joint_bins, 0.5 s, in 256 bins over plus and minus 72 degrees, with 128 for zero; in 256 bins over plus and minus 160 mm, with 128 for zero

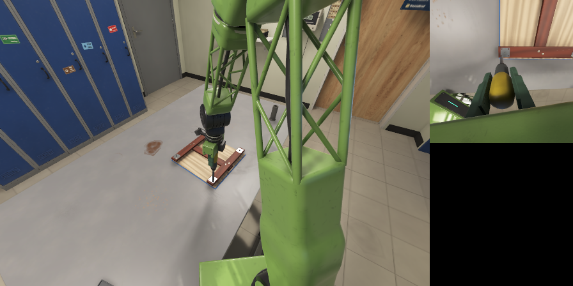R joints -17 20 139 5 20 -50, 527 151 182, 1 4 -100, 88 -47 -1, 34. Torso joints 580. Base. Head -5 42. Camera 23 187 748, 74 -7 -67, -9 -100 0

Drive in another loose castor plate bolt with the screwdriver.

128 128 128 128 128 128 54 128 128 128 128 128 128
